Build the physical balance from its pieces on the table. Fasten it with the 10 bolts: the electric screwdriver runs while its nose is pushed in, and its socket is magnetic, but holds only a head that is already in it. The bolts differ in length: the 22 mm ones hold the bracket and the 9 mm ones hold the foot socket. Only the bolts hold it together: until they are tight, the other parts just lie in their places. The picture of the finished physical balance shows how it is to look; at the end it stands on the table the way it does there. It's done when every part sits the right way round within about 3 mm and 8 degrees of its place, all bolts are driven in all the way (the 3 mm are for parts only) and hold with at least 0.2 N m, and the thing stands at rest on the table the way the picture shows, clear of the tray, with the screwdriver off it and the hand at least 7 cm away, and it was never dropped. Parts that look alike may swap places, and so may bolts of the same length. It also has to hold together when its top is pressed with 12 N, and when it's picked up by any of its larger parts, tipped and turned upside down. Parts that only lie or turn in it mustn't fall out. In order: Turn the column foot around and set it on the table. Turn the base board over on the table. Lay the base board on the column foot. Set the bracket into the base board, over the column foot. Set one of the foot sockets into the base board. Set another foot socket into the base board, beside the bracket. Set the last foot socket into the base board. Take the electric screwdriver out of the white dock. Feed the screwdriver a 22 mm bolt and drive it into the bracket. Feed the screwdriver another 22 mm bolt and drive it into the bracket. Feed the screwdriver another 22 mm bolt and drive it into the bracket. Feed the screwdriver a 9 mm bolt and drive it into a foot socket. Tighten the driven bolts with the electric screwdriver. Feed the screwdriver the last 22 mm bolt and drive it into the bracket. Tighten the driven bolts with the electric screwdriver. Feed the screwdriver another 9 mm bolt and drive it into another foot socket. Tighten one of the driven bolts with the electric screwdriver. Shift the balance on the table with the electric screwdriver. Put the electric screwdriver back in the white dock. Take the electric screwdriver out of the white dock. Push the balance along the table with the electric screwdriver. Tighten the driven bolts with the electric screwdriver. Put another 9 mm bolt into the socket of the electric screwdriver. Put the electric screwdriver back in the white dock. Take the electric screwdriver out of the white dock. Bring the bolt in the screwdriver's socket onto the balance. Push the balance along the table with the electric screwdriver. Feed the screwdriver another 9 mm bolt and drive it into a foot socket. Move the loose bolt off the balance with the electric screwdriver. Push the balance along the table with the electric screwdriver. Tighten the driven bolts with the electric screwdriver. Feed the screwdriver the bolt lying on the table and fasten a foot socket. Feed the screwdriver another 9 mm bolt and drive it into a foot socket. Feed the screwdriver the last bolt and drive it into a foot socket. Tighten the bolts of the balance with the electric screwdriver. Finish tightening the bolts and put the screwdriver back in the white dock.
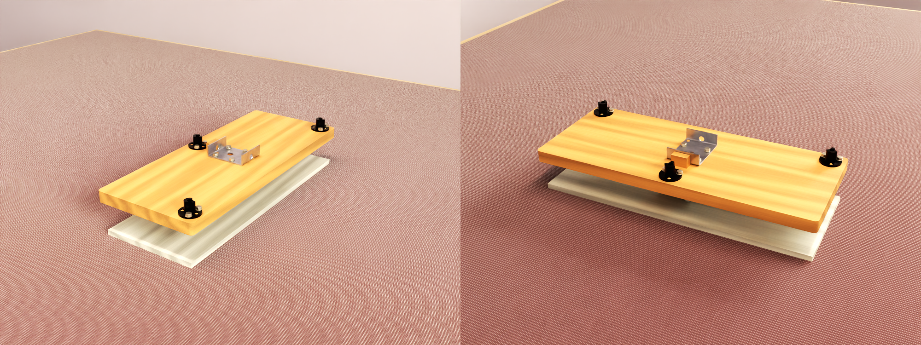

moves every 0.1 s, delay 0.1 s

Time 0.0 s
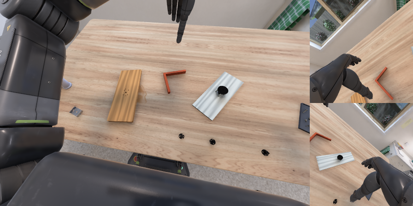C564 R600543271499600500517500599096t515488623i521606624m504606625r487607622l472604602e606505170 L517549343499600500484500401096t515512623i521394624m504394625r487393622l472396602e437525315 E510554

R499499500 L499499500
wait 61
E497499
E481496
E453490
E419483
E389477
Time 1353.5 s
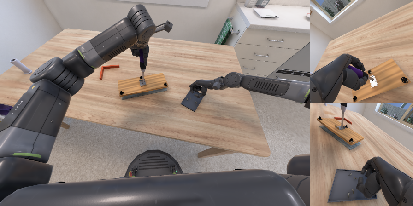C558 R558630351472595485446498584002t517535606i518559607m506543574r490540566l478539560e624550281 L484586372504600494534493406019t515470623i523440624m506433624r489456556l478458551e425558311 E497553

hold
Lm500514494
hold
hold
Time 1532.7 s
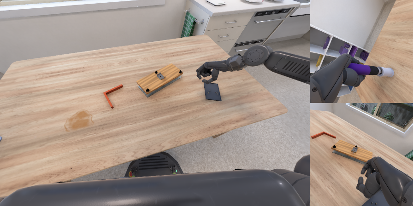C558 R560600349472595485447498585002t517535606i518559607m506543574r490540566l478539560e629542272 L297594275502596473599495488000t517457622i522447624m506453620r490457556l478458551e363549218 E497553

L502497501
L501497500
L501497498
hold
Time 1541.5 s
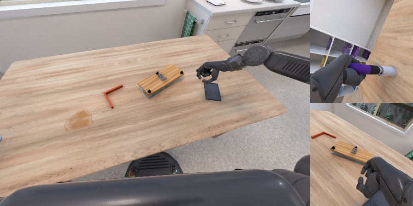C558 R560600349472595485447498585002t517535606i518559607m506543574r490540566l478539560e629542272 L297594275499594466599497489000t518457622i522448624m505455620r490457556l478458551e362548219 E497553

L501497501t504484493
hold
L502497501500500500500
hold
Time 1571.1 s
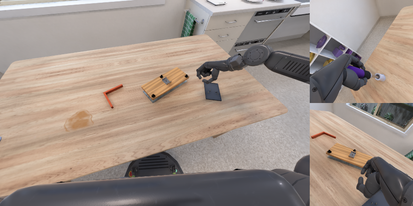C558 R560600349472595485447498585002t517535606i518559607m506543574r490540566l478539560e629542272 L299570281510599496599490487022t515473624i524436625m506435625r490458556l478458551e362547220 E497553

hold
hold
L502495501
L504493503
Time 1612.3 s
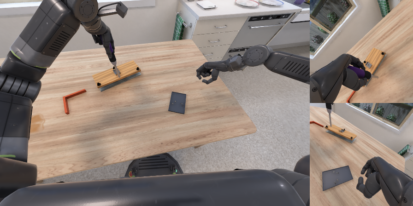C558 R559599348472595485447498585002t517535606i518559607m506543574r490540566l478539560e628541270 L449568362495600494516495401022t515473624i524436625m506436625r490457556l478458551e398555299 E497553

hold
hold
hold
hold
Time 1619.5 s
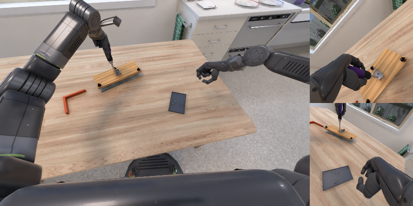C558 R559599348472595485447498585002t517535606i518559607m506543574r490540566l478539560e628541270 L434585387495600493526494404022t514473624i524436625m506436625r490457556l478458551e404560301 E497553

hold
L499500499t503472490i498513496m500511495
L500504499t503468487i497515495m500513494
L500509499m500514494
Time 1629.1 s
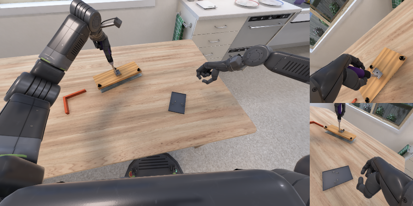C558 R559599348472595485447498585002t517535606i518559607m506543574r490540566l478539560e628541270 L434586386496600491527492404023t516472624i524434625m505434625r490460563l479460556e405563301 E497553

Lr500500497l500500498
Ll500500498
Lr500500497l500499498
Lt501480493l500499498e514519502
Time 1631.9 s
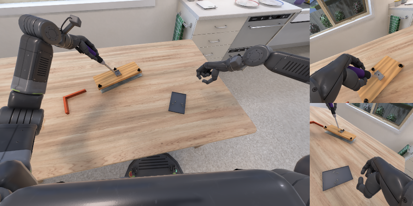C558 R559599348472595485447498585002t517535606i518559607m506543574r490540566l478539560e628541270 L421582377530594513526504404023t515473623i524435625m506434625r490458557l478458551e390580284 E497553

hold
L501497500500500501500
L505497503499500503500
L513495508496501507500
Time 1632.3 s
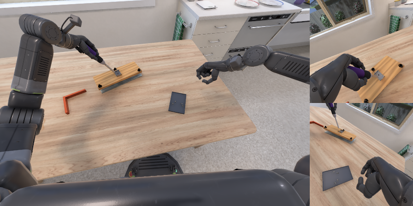C558 R559599348472595485447498585002t517535606i518559607m506543574r490540566l478539560e628541270 L421582377530595512526504404023t515473623i524435625m506434625r490458557l478458551e390580284 E497553

L523494514494501511500
L531493519492502515500
L537494522491502518500
L535495522491501518500
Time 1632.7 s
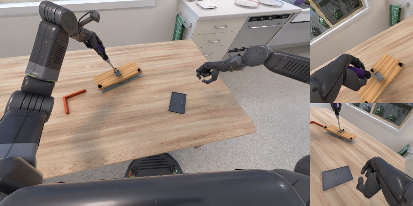C558 R559599348472595485447498585002t517535606i518559607m506543574r490540566l478539560e628541270 L430581383514599503524499403023t515473623i524435625m506434625r490458557l478458551e398574294 E497553

L529499518493501515500
L519501511495501510500t501479493
L508502504
L501501501500500502500
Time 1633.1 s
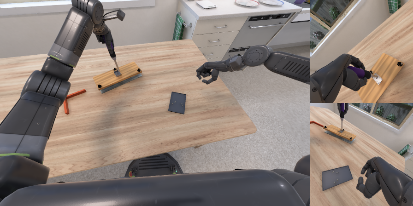C558 R559599348472595485447498585002t517535606i518559607m506543574r490540566l478539560e627541270 L440581389495600493523494403023t515473623i524435625m506434625r490458557l478458551e413564304 E497553

L499500499
Lm499510495
hold
hold
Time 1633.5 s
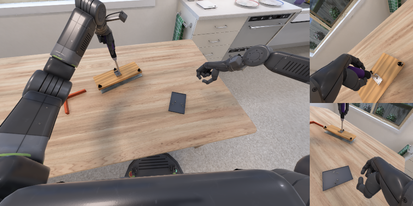C558 R559599348472595485447498585002t517535606i518559607m506543574r490540566l478539560e628541270 L440581389494600493523495403023t515473623i524435625m506434624r490458557l478458551e414564305 E497553

L499498499m500510496
hold
hold
hold
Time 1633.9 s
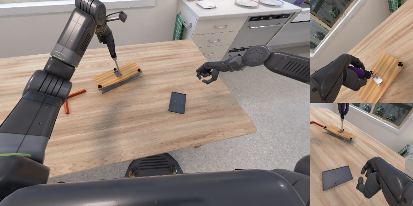C558 R559599348472595485447498585002t517535606i518559607m506543574r490540566l478539560e628541270 L440582389494600493523495403023t515473623i524435625m506434624r490458557l478458551e414564305 E497553

hold
Lt502479493
hold
hold
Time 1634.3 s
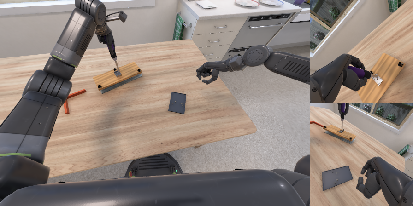C558 R559599348472595485447498585002t517535606i518559607m506543574r490540566l478539560e628541270 L440582390494600493523495403023t515473623i524435625m506434624r490458557l478458551e414564305 E497553

hold
hold
hold
hold
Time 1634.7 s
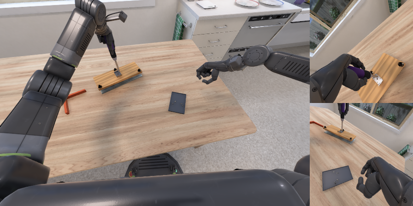C558 R559599348472595485447498585002t517535606i518559607m506543574r490540566l478539560e628541270 L440582389494600493523495403023t515473623i524435625m506434624r490458557l478458551e414564305 E497553

hold
hold
hold
hold
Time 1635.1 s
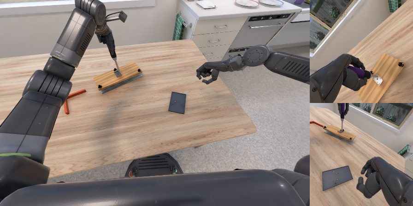C558 R559599348472595485447498585002t517535606i518559607m506543574r490540566l478539560e628541270 L440582389494600493523495403023t515473623i524435625m506434624r490458557l478458551e414564305 E497553

hold
hold
hold
hold
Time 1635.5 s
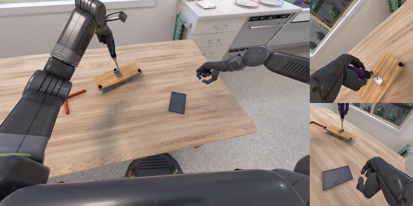C558 R559599348472595485447498585002t517535606i518559607m506543574r490540566l478539560e628541270 L440582389494600493523495403023t515473623i524435625m506434624r490458557l478458551e414564305 E497553

hold
hold
hold
hold
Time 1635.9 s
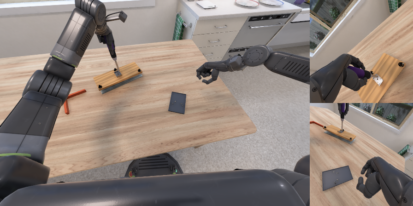C558 R559599348472595485447498585002t517535606i518559607m506543574r490540566l478539560e628541270 L440582389494600493523495403023t515473623i524435625m506434624r490458557l478458551e414564305 E497553

hold
hold
hold
hold
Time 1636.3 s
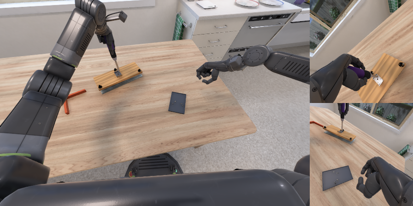C558 R559599348472595485447498585002t517535606i518559607m506543574r490540566l478539560e628541270 L440582390494600493523495403023t515473623i524435625m506434624r490458557l478458551e414564305 E497553

hold
hold
L499498499
L499498500
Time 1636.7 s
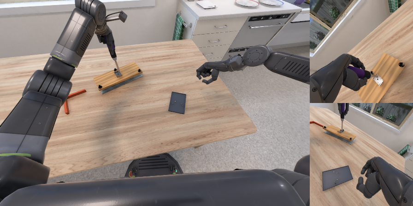C558 R559599348472595485447498585002t517535606i518559607m506543574r490540566l478539560e628541270 L440582390494600493523495403023t515473623i524435625m506434624r490458557l478458551e414564305 E497553

L498498501
L498498501
L498498501
hold
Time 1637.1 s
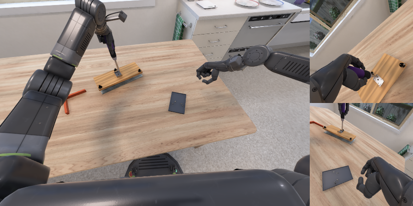C558 R559599348472595485447498585002t517535606i518559607m506543574r490540566l478539560e628541270 L440582390494600493523495403023t515473623i524435625m506434624r490458557l478458551e414564305 E497553

hold
hold
hold
hold
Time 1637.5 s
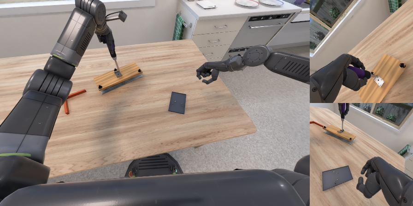C558 R559599348472595485447498585002t517535606i518559607m506543574r490540566l478539560e628541270 L440582391494600493523495403023t515473623i524435625m506434624r490458557l478458551e415564305 E497553

hold
hold
hold
hold
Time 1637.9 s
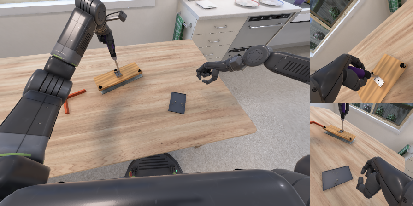C558 R559599348472595485447498585002t517535606i518559607m506543574r490540566l478539560e628541270 L440582391494600493523495403023t515473623i524435625m506434624r490458557l478458551e415564305 E497553

hold
hold
hold
hold
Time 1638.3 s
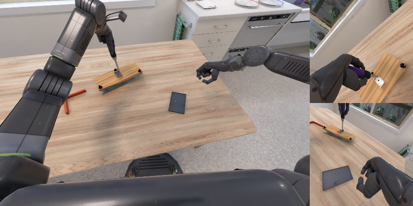C558 R559599348472595485447498585002t517535606i518559607m506543574r490540566l478539560e628541270 L440582391494600493523495403023t515473623i524435625m506434624r490458557l478458551e415564305 E497553

hold
hold
Lt501479494
hold
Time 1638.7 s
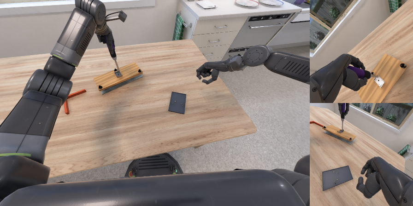C558 R559599348472595485447498585002t517535606i518559607m506543574r490540566l478539560e628541270 L440582391494600493523495403023t515473623i524435625m506434624r490458557l478458551e415564305 E497553

L499500499
L498503499
L498506499
L499507499
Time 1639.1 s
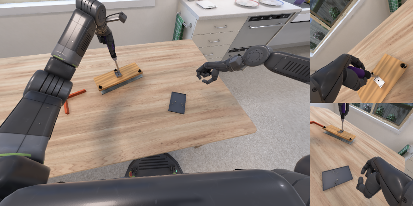C558 R559599348472595485447498585002t517535606i518559607m506543574r490540566l478539560e628541270 L439583391494600493523495403023t515473624i524435625m506434625r490458557l478458551e415564305 E497553

L499505499
L499506498
L499506499
L499506499
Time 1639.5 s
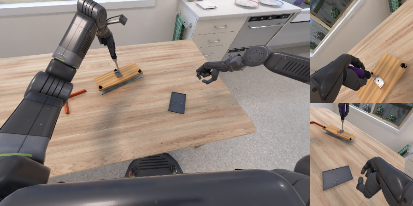C558 R560598346472595485447498585002t517535606i518559607m506543574r490540566l478539560e628540268 L440583389494600494523495403023t515473624i524435625m506434624r490458557l478458551e414565303 E497553

hold
L499503499m500509496
Lt502478493
hold
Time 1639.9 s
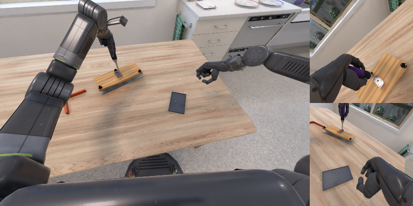C558 R559599348472595485447498585002t517535606i518559607m506543574r490540566l478539560e627541270 L439585391494600493523495403023t515473624i524436625m506435624r490458557l478458551e414566305 E497553

hold
L499503499t503472490i497515495m500512495
L499506498t503471489m500513495
L499509498
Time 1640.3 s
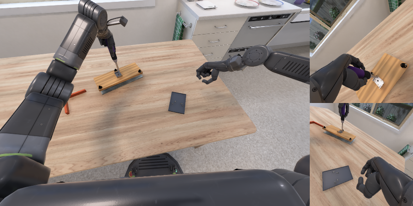C558 R560598346472595485447498585002t517535606i518559607m506543574r490540566l478539560e628540268 L440585389494600494523495403022t515473624i523436625m506435624r490458557l478458551e415565302 E497553

L499510498
L499509498
L498509498
hold
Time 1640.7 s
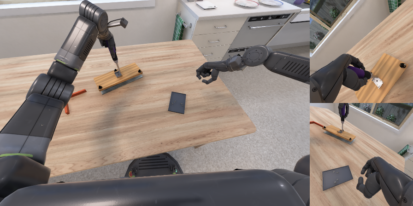C558 R559598346472595485447498585002t517535606i518559607m506543574r490540566l478539560e627540269 L440586389495600494523495403022t515473624i523436625m506435624r490458556l478458551e414566303 E497553

L497509500499500500500
Lt503470489
Lt497471489
Lt486477491i499516494m500512494
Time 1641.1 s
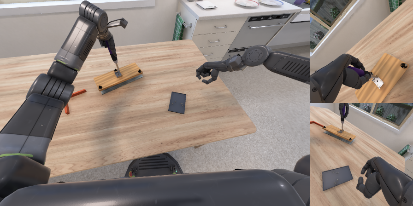C558 R560598346472595485447498585002t517535606i518559607m506543574r490540566l478539560e628540269 L440586389495600494524496403009t531461620i522437625m506436624r489458556l478458551e414566302 E497553

L499507496t481485494m500513494
L498508496t481484493
L497509496t480483492i498513495
L497510497t480483492i498512496
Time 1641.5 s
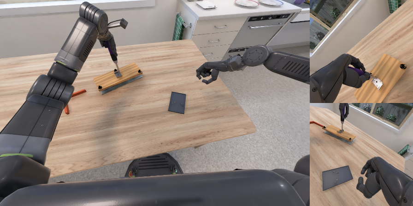C558 R559598346472595485447498585002t517535606i518559607m506543574r490540566l478539560e628540268 L440586389496600495523496403010t529463621i523439624m506436624r489458556l478458551e414567302 E497553

L497511497t479483492i498511496
L497512497t479482492
hold
hold
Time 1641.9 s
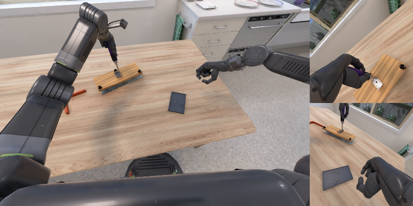C558 R559598346472595485447498585002t517535606i518559607m506543574r490540566l478539560e627540269 L440587389496600496523497403011t528464621i523440624m506436624r489457556l478458551e414567302 E497553

hold
Li499510496
Lt492480491m500511495
hold
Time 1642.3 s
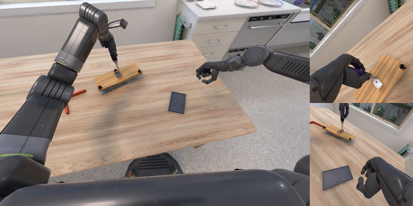C558 R559598346472595485447498585002t517535606i518559607m506543574r490540566l478539560e627540269 L440587389496600496522497403010t528464621i524440624m506436624r489457556l478458551e414567302 E497553

hold
Lt490483493e507511500
L498509497t489485494i498509497m500510496
L498505497i498508497m500509496
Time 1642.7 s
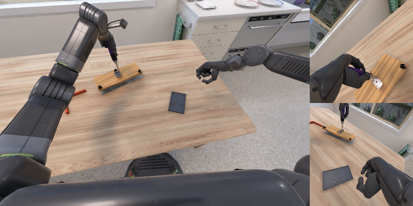C558 R559598346472595485447498585002t517535606i518559607m506543574r490540566l478539560e627540269 L440586389496600496522497403010t529463621i524440624m505436624r489457556l478458551e414568302 E497553

L497502497t490486495
L497500497t490487495
L497500497t489488496i499508497m500508497
hold
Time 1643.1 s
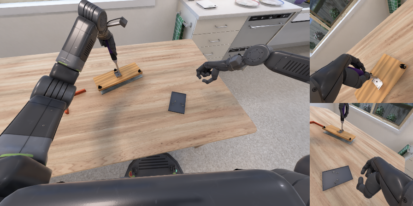C558 R562603348472595485446498584002t517535606i518559607m506543574r490540566l478539560e631545271 L442591390496600495523496403011t529463621i524439624m505436624r489457556l478458551e418574303 E497553

hold
Lt490484495i498511497m500512496
hold
L498504497t495489497i498508498m500509498
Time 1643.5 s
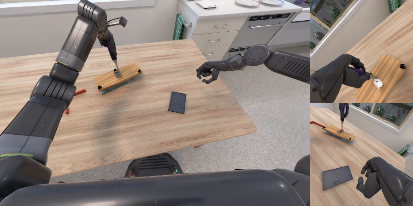C558 R562603348472595485446498584002t517535606i518559607m506543574r490540566l478539560e631545271 L442591390496600495523496403010t529463621i524440624m505436624r489457556l478458551e418574303 E497553

L498503497t497497499i500502499m500502499r500500499
Lt500501499i500499499m500499499r500500499
Lt499502499i500498499m500498499r500500499
Lt498502500i500498500m500498500r501500500
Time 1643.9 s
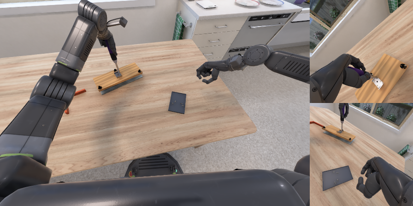C558 R562603348472595485446498584002t517535606i518559607m506543574r490540566l478539560e631545271 L442591390495600494524495403013t531465621i524438624m505434624r489458556l478458551e418574303 E497553

Lt498503501i500498500m500498500r501500500
Lt498505501i500496500m500496500r500499500
Lm500498500
Lt497504500i500498500
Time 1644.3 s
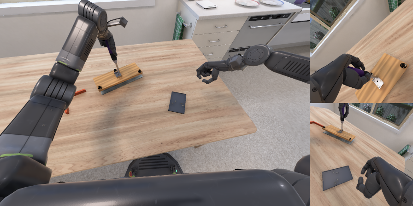C558 R562603348472595485446498584002t517535606i518559607m506543574r490540566l478539560e631545271 L442591390495600494524495403020t531469621i524434624m505431624r489457557l478458551e419574304 E497553

Lt498502500m500501500
Lr500500499
hold
Lt499499500
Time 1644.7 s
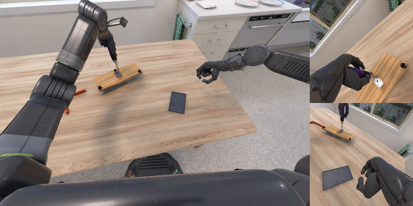C558 R562603348472595485446498584002t517535606i518559607m506543574r490540566l478539560e631545272 L442591390494600493524495403023t529471621i524433624m505432624r489457556l478458551e419573304 E497553

hold
hold
Lt500498500
hold
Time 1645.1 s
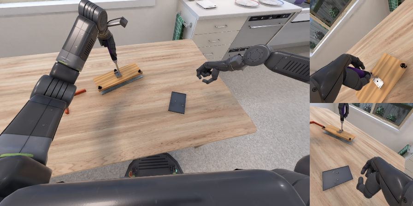C558 R562603348472595485446498584002t517535606i518559607m506543574r490540566l478539560e631545272 L442591390494600493524495403023t529471621i524433624m505432624r489457556l478458551e419573304 E497553

hold
Lt500498500
hold
Lt500498500
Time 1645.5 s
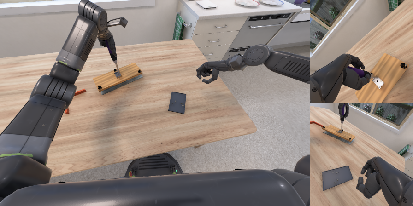C558 R562603348472595485446498584002t517535606i518559607m506543574r490540566l478539560e631545272 L442591390494600493524495403022t529470622i524433624m505432624r489457556l478458551e419573304 E497553

Lt500498500
hold
L499501499t500497499
L499500498r501500499
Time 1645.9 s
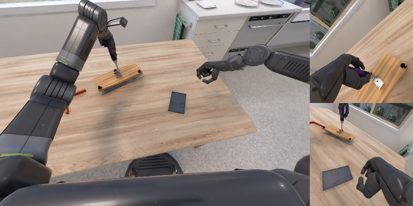C558 R562603348472595485446498584002t517535606i518559607m506543574r490540566l478539560e631545272 L442591390494600493524495403022t529470622i524433624m505432624r489457556l478458551e419573304 E497553

L498499497498500499500
L497499495497500498500
Lt499497499
L498499498
